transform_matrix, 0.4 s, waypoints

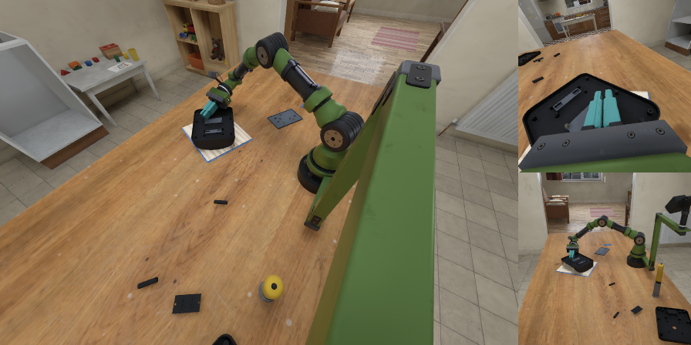R 528 -2 85, 12 93 -34, 99 -13 0, 6. Camera 16 436 537, 29 -51 -81, -87 -49 0
matrix: 0.045 0.992 0.120 0.528 0.337 -0.129 0.933 -0.002 0.940 -0.002 -0.340 0.085; gripper: 0.006

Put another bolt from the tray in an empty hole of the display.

matrix: 0.045 0.992 0.120 0.529 0.337 -0.129 0.933 -0.001 0.940 -0.002 -0.340 0.082; gripper: 0.000
